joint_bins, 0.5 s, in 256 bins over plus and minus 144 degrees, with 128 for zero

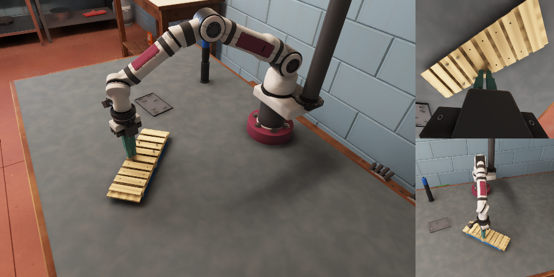R joints 10 58 67 -18 65 -128, 509 -88 49, 0 -1 -100, 98 20 -1, 6. Camera 667 580 685, -42 -63 -66, -85 53 4

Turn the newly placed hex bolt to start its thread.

128 128 127 128 128 178 0
